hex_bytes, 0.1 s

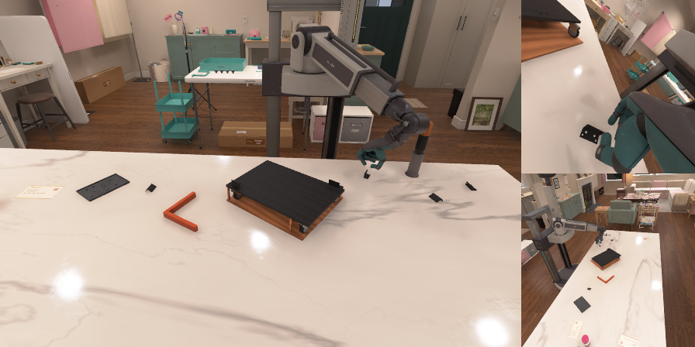R 404 542 938, 0 100 0, -71 0 70, 3, tips 17 32 104, 18 63 105, 6 36 87, -9 31 78, -18 32 70. Base. Camera 573, 0 52 86, 100 1 0

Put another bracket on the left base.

82F80A854800800800F83800800800800800800800800800800800800800800800800800800
